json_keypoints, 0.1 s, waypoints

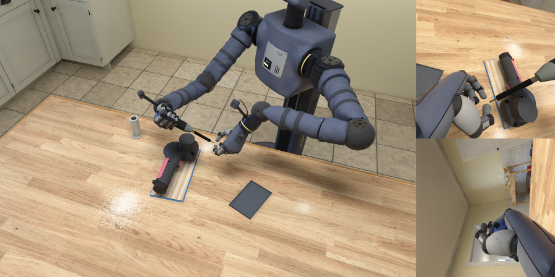R 647 88 334, -24 60 76, 75 61 -25, 0, tips 36 65 102, 20 38 70, 5 36 70, -9 30 65, -22 29 64. L 511 152 149, 27 -72 -65, -70 -61 38, 3, tips 18 -33 106, 18 -60 108, 6 -43 74, -10 -41 66, -21 -39 60. Base. Camera 992 855 1016, -38 -60 -70, -84 53 0
{"right": {"points": [675.9, 15.0, 242.7, 639.8, 81.5, 336.4, 654.8, 93.7, 331.4], "thumb": [35.8, 65.3, 101.9], "index": [19.9, 37.6, 69.6], "middle": [5.4, 36.5, 69.6], "ring": [-8.6, 30.3, 65.0], "little": [-21.6, 29.3, 64.0]}, "left": {"points": [478.6, 238.3, 226.0, 502.5, 145.3, 153.1, 518.8, 159.5, 144.1], "thumb": [17.7, -33.4, 106.3], "index": [18.0, -60.4, 108.0], "middle": [5.9, -43.3, 74.3], "ring": [-9.9, -40.6, 65.7], "little": [-21.3, -39.1, 59.7]}, "base": [0.0, 0.0, 0.000]}

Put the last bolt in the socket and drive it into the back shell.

{"right": {"points": [662.5, 13.7, 270.0, 608.6, 95.9, 339.6, 624.9, 107.0, 336.2], "thumb": [33.7, 70.6, 98.8], "index": [21.0, 43.5, 54.5], "middle": [6.1, 44.4, 51.8], "ring": [-10.2, 45.2, 56.1], "little": [-20.6, 39.3, 48.0]}, "left": {"points": [472.6, 247.3, 228.8, 496.2, 154.1, 156.1, 512.8, 168.6, 146.8], "thumb": [17.9, -33.1, 105.6], "index": [17.7, -60.2, 107.9], "middle": [5.7, -43.5, 74.6], "ring": [-9.9, -40.6, 65.8], "little": [-21.0, -39.2, 59.2]}, "base": [0.1, 0.0, 0.000]}
